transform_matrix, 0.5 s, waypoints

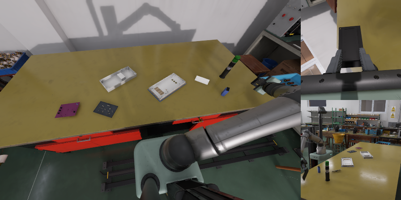R 387 -717 108, 76 -44 -48, -24 50 -83, 36. Base. Camera 3 139 644, 55 -9 -83, -16 -99 0
matrix: -0.611 -0.238 0.755 0.387 -0.743 0.501 -0.444 -0.717 -0.272 -0.832 -0.483 0.108; gripper: 0.036
base: 0.000 0.000 0.000

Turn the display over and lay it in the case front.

matrix: -0.549 0.262 0.794 0.393 -0.261 0.848 -0.460 -0.721 -0.794 -0.460 -0.397 0.123; gripper: 0.033
